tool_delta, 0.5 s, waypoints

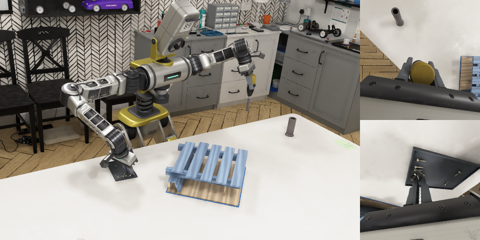R -147 924 1428, 25 91 35, -81 0 59, 6. L 411 659 1863, 38 91 -16, -41 1 -91, 36. Base. Camera 944, 3 42 90, 100 -7 0

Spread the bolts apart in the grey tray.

R495526494484503463497 L500500499500500500490 B500500500
